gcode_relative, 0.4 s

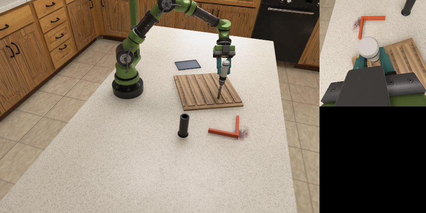R 483 55 179, 19 -68 -70, -96 -27 0, 32. Camera 465 -930 772, -22 72 -66, 95 30 1

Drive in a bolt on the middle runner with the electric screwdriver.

G91 G1 X-0.5 Y0.0 Z-1.0 A0.0 B0.0 C0.0 S23.3
